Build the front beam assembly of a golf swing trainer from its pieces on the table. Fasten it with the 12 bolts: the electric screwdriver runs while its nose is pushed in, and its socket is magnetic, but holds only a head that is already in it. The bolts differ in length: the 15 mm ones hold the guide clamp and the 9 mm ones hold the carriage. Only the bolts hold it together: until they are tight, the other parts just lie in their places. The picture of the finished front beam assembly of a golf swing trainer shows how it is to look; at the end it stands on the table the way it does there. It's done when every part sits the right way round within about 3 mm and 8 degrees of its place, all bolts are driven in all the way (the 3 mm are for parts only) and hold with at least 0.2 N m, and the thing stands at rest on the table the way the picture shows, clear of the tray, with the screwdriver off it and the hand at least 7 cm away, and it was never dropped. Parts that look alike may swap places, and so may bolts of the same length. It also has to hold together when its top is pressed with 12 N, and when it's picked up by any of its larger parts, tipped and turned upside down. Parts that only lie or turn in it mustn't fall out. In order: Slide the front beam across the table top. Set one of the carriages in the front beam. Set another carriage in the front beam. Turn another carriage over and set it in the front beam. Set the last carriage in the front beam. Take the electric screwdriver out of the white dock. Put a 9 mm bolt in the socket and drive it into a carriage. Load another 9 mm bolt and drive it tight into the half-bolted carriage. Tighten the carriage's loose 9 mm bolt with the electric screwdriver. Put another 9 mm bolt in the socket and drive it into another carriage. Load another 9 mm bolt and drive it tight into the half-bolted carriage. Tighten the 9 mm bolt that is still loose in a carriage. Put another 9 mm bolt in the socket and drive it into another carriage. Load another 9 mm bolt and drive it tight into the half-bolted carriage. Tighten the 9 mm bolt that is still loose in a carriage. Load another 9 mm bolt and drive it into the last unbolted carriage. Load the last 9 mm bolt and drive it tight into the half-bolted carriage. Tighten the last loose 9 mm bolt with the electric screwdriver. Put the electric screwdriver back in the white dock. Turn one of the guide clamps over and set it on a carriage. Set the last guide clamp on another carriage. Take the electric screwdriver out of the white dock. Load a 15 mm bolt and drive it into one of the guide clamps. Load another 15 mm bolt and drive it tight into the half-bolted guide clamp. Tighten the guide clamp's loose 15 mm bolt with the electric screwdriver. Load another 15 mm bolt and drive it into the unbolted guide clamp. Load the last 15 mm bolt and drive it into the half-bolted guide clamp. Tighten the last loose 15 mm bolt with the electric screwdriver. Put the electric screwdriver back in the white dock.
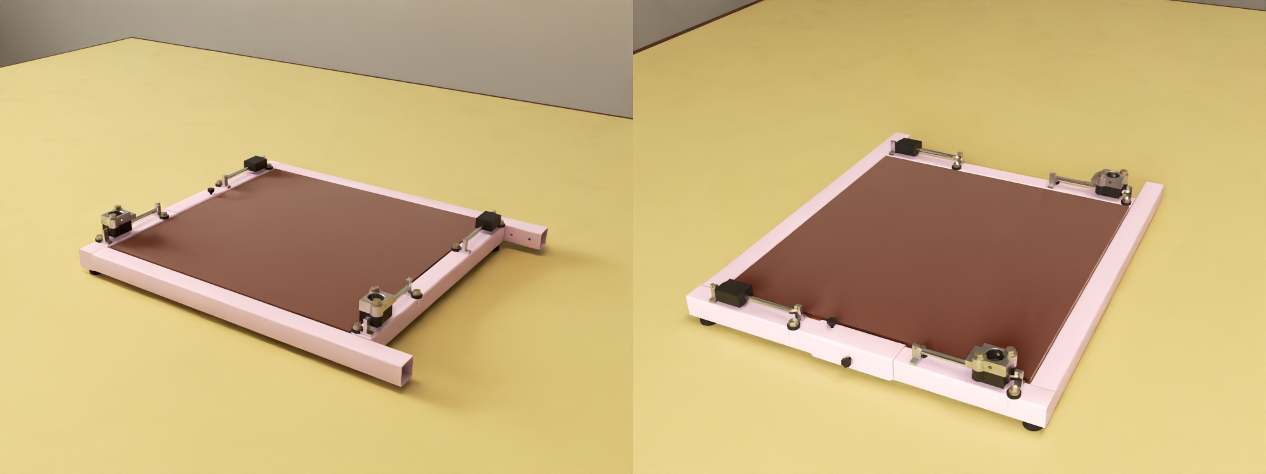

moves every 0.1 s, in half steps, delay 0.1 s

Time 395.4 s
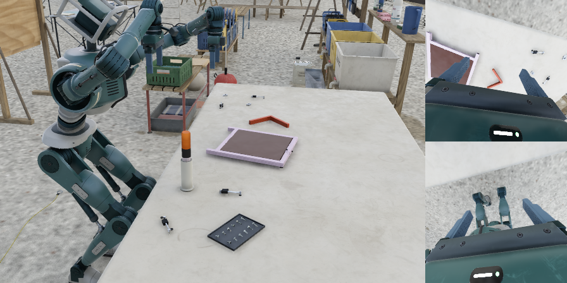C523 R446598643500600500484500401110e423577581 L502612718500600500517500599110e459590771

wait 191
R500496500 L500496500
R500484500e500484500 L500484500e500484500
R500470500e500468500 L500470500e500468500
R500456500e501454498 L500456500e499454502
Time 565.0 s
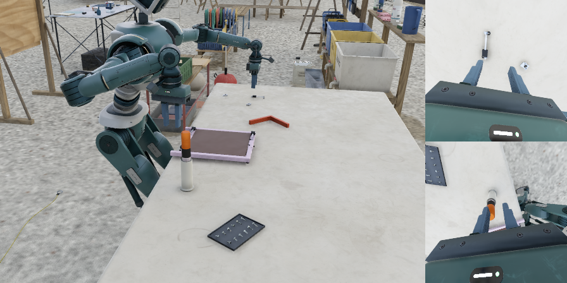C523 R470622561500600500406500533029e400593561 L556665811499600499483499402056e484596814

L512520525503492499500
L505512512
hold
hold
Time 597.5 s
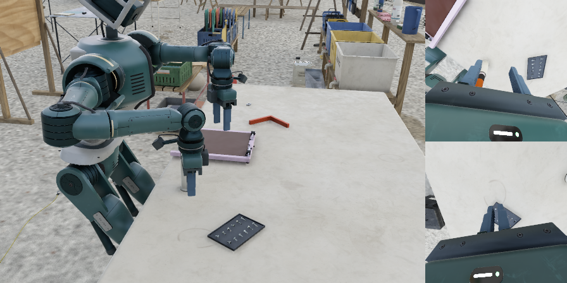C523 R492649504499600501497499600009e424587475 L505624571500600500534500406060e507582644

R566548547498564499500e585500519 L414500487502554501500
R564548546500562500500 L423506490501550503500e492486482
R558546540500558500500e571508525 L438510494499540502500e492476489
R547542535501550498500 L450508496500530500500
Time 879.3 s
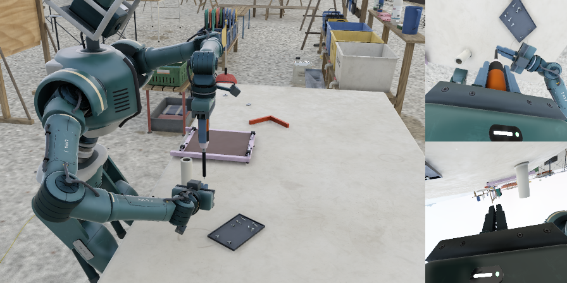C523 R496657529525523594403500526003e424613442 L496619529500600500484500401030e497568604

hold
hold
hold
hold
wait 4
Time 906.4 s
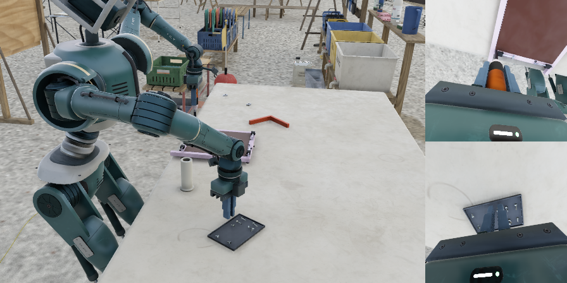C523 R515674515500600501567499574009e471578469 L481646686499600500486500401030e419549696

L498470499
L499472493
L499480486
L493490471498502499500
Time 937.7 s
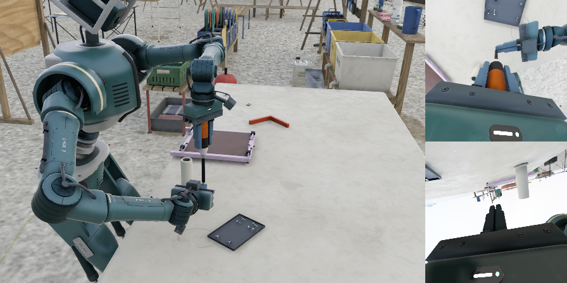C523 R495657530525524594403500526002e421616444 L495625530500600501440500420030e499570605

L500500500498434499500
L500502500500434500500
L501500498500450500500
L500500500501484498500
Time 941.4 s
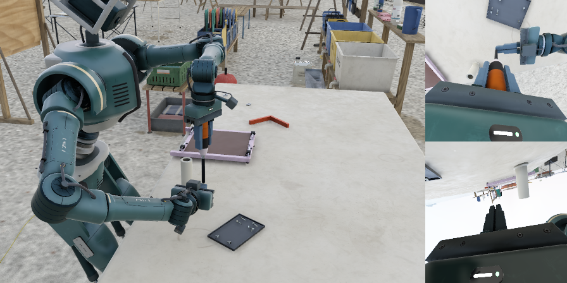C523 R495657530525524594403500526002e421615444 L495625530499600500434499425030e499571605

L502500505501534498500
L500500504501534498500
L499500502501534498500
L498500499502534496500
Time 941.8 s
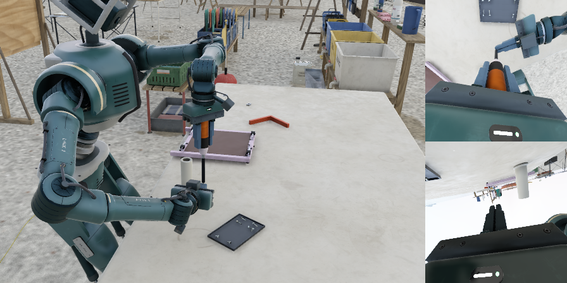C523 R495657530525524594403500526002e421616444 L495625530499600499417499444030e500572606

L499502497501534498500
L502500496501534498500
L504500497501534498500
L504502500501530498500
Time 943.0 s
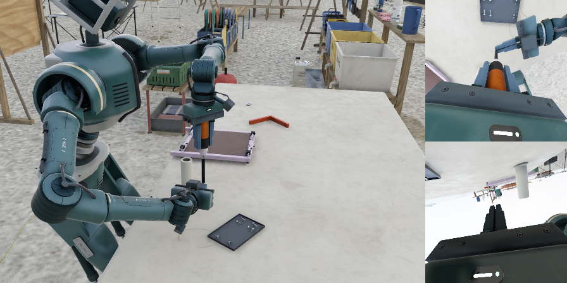C523 R495657530525524594403500526001e421615444 L495625530499600500431499428030e500571605

L501498498501434498500
L501500498501434498500
L501500498501434498500
L501500498501440498500
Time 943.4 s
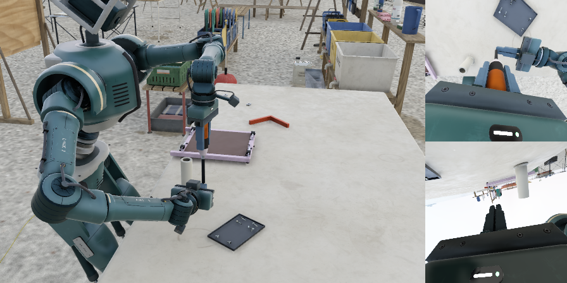C523 R495657530525524594403500526001e421615444 L495625530499600500474500404030e499570605

hold
L500500500499500497500
L500500500499510497500
hold
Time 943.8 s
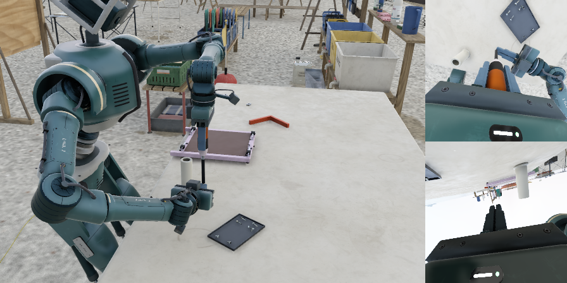C523 R495657530525524594403500526002e421615444 L495625530499600500484500401030e499570605

hold
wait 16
R500500500500498500514 L503498499
R500500500500498500505
hold
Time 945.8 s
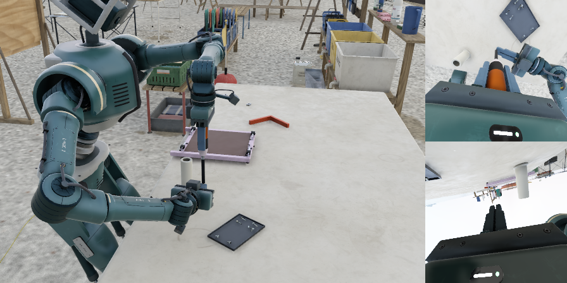C523 R495657530524524594403500525005e421616444 L495625530499600500483500401030e499570605

L500494500
L500488500
L500480500
L500474500
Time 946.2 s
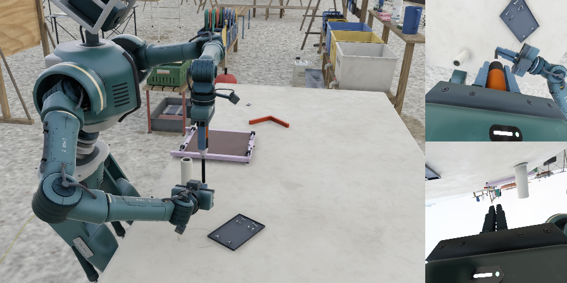C523 R495657530524524594403500525004e421616444 L495624530499600500483500401030e499569605

L502476501
L501482503
L499490502
L500494500
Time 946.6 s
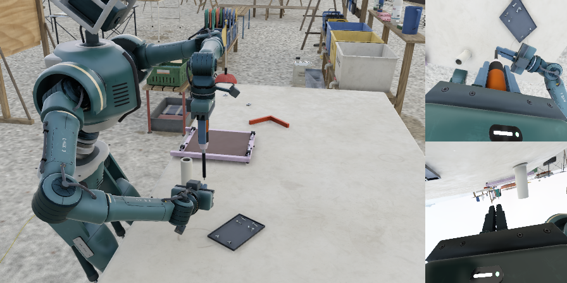C523 R495657530524524594403500525003e421616444 L495620530500600500483500401030e498567605

hold
hold
hold
hold
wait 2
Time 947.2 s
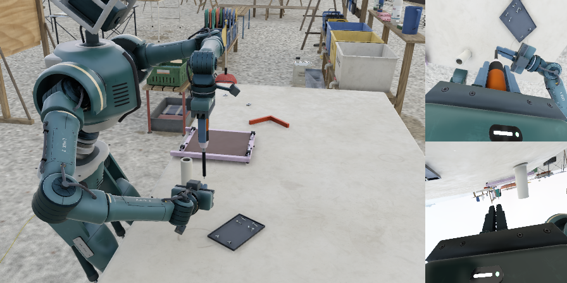C523 R495657530524524594403500525003e421616444 L495619530500600500483500401030e498567605

hold
hold
hold
hold
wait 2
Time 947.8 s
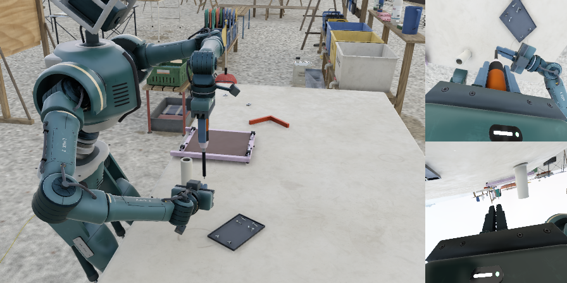C523 R495657530524524594403500525003e421616444 L495619530500600500483500401030e498567605

hold
hold
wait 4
R498498495 L500496500
R498496487 L500492500
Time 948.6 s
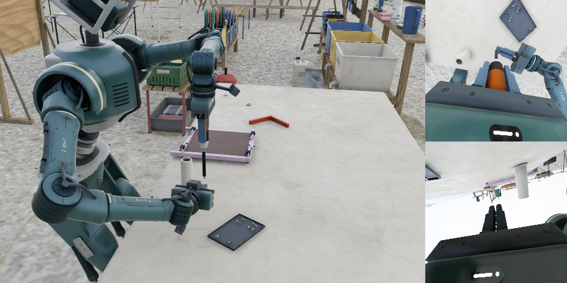C523 R495657529524524594403500525003e421615444 L495619530500600500483500401030e498567605

R497494476497502501500 L500490500
R497494464492502502516 L500490504
R501498455481502510500 L505494516
R510506453469504520500 L514498533
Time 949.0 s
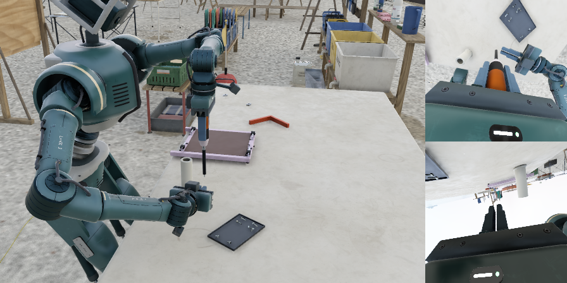C523 R494656522524531592404498526014e419610441 L496618531500600500483500401030e499566606

R517512452453506527500 L524506556
R522518451443508533500 L532512576
R527520451439512533500e544452499 L538512589
R527524451435516531500 L540508590502500501500
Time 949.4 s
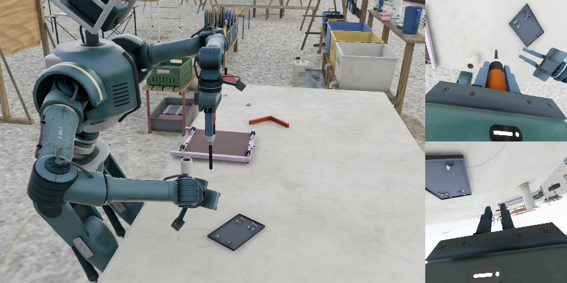C523 R499660512518568571407489534019e425600440 L502620546500600499483499401030e502567622

R520532454434518530500 L536508590
R516542458435520528500 L530510591
R515546460437520525500 L530510591
R513544464438520521500 L532510588
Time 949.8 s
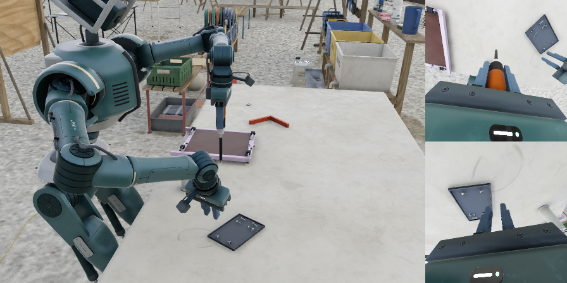C523 R503668503508595530415491552019e439597444 L509622566500600500483500401030e501569640

R508534468448516517500 L533508586
R506524476462512511500 L533506586
R503514486478508506500 L534506589
R500506496 L535506587
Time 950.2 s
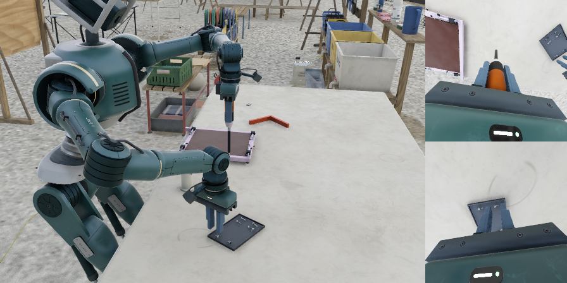C523 R505673498500600501421499561019e449597450 L517624584500600500483500401030e497572657

R500502500497500501500 L537508588
L538512589
L537512591
L536510590
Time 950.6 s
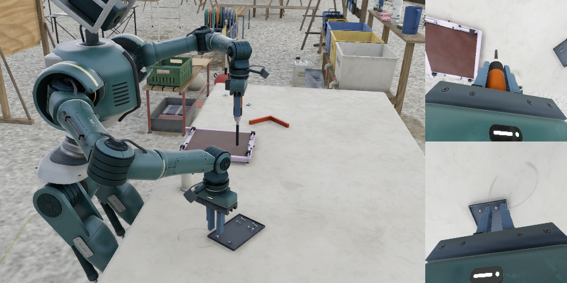C523 R505674498500600500421500561019e450597450 L525627604500600500483500401030e490576670

L536508590
L536508590e466504541
L536508585
L538510577
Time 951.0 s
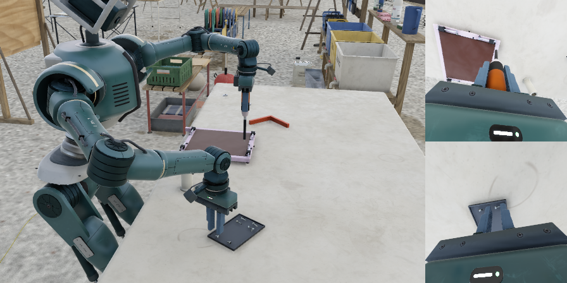C523 R505674498500600500421500561019e450598450 L533629623500600500483500401030e483577679

L534520568
L524530556
L516530538
L508526523
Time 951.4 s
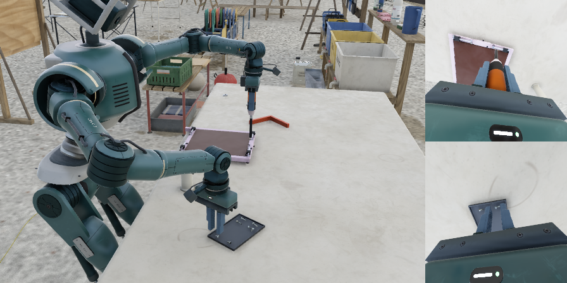C523 R505674498500600500421500561019e450598450 L538634635500600500483500401030e480580683

L502518508
L500510500
hold
L498500499
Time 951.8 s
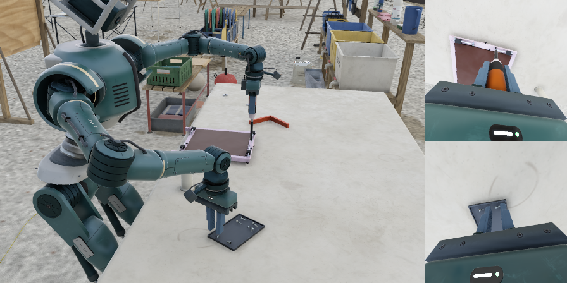C523 R505674498500600500421500561019e450598450 L539637636500600500483500401030e480581683

hold
hold
hold
hold
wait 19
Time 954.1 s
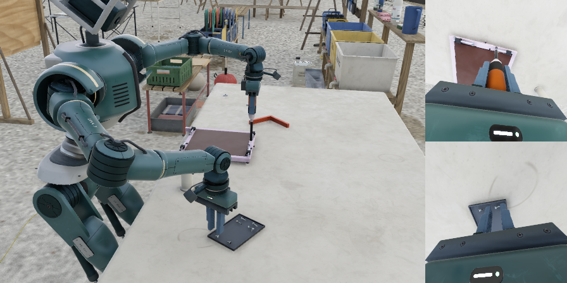C523 R505674498500600500421500561019e450598450 L538637636500600500483500401030e480581683

hold
hold
hold
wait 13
L500502500
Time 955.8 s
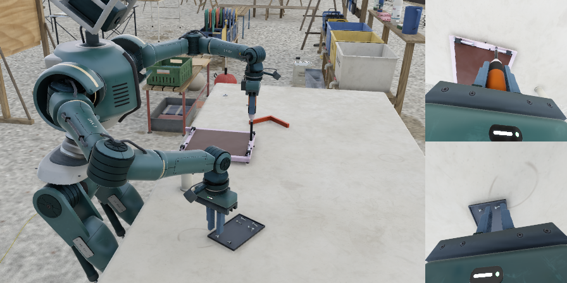C523 R505674498500600500421500561019e450598450 L538637636500600500483500401030e480581683

L502506501
L503510499
L503514499
L500516500
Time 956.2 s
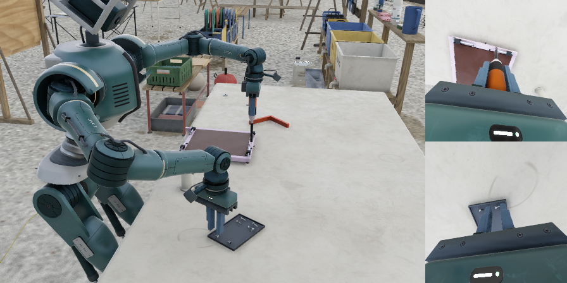C523 R505674498500600500421500561019e450598450 L539640636500600500483500401030e480582683

L497514501
L498510499
L498506499
hold
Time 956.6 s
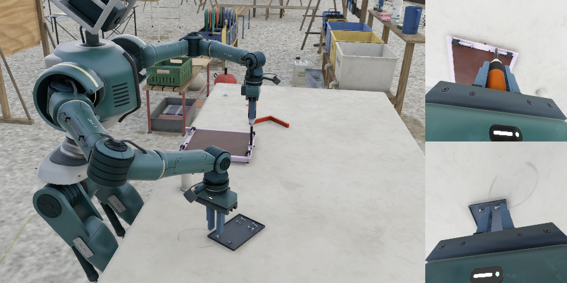C523 R505674498500600500421500561019e450598450 L539643636500600500483500401030e480583683

hold
L500498500
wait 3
L500500500
L503504499
hold
hold
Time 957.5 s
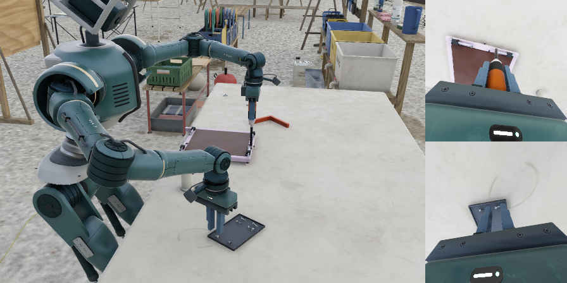C523 R505674498500600500421500561019e450598450 L539643636500600500483500401030e480583683

hold
L500500500
L500502500
hold
L500500500
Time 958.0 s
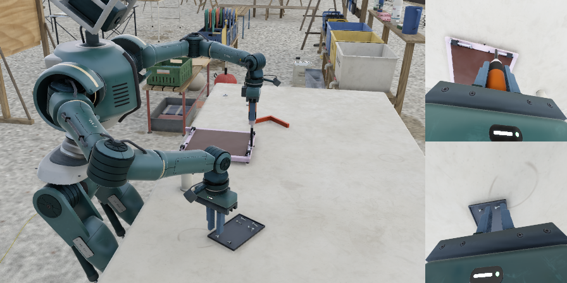C523 R505674498500600500421500561019e450598450 L539644636500600500483500401030e480584683

hold
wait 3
Le499520502
L498500499
L497504501
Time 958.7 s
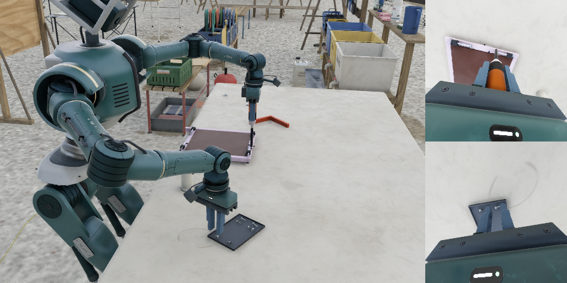C523 R505674498500600500421500561019e449599450 L539644636500600500483500401030e480587683

L498500499
hold
hold
L500502500
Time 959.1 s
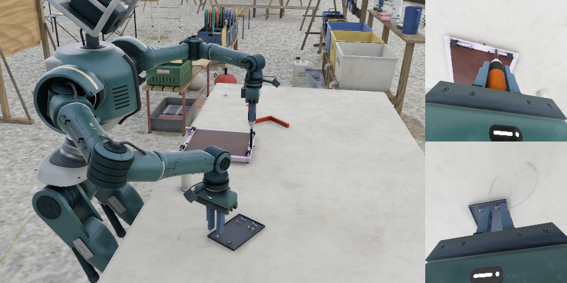C523 R505674498500600500421500561019e449599450 L539645636500600500483500401030e480586683

hold
L498504499
hold
L500502500
L502502501
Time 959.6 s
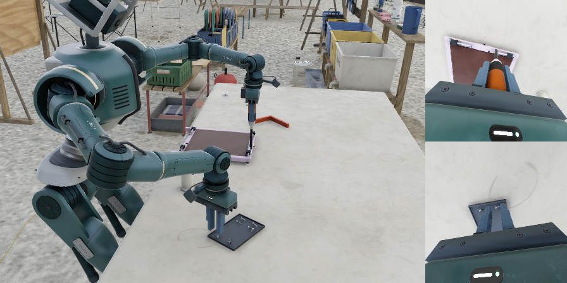C523 R505674498500600500421500561019e449599450 L539645636500600501483501401030e480586683

hold
L499502502
hold
L497502501
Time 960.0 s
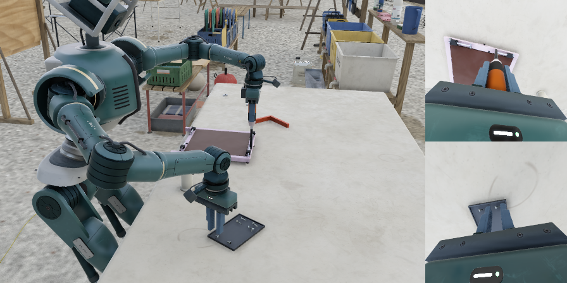C523 R505674498500600500421500561019e449599450 L539645636500600500483500401030e480587683

L496500498
L497500496
L499500497
L502500496
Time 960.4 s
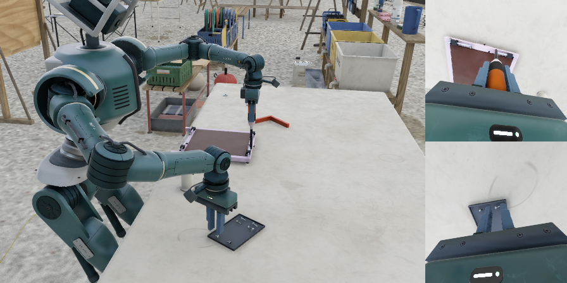C523 R505674498500600500421500561019e449599450 L538645636501600501483501401030e480587683

L503500499
L502502501
L501502503
L499500502
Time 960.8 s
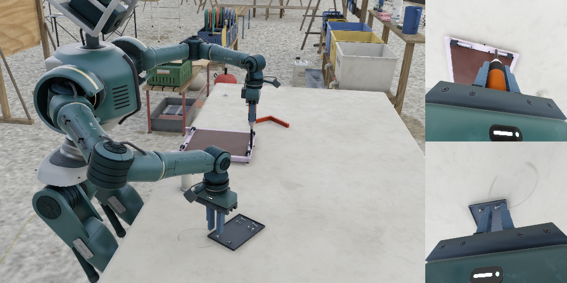C523 R505674498500600500421500561019e449599450 L539645636500600501483501401030e480587683

L496500503
L496500500
L496502500
hold
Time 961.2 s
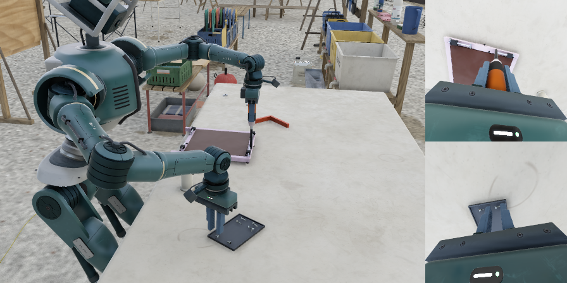C523 R505674498500600500421500561019e449599450 L538645636501600500483501401030e480587683

hold
hold
Le500564496
hold
L499500502
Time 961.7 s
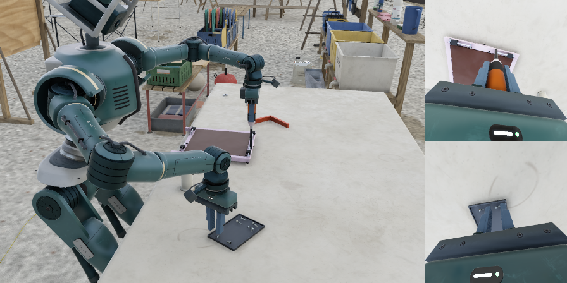C523 R504674498500600500421500561019e449601449 L538645636501600501483501401030e480595683

L502500501
L502506501
L500512500
hold
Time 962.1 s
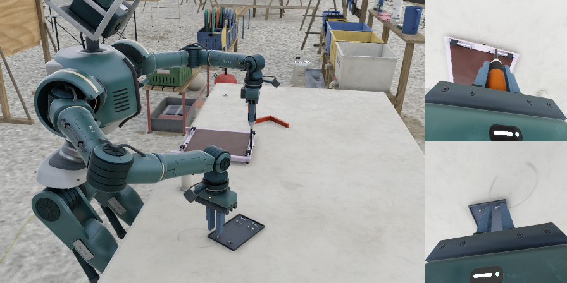C523 R504674498500600500421500561019e449600449 L539645636500600500483500401030e480595683

L500508500
hold
hold
hold
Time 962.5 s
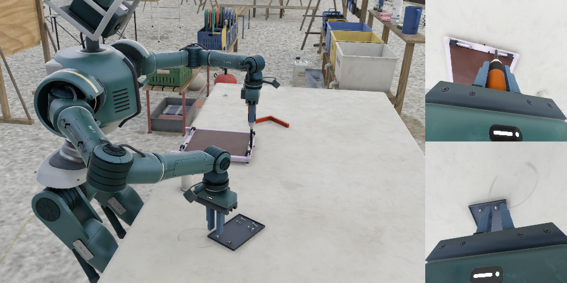C523 R504674498500600500421500561019e449600449 L539646636500600500483500401030e480595683

hold
R500500500
hold
hold
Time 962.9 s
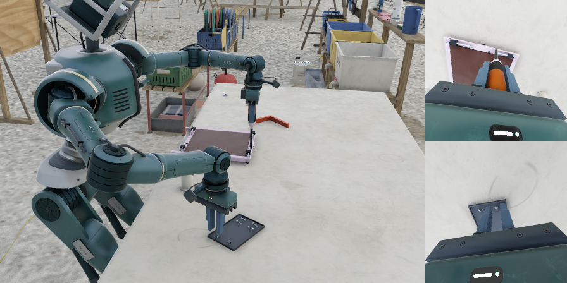C523 R504674498500600500421500561019e449600449 L539646636500600500483500401030e480595683

hold
L500502500
L500496500
hold
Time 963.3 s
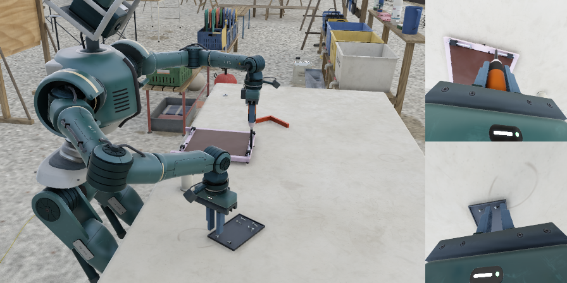C523 R504674498500600500421500561019e449600449 L539645636500600500483500401030e480595683

hold
hold
hold
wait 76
R501504503500504500500 L500498500500498500500
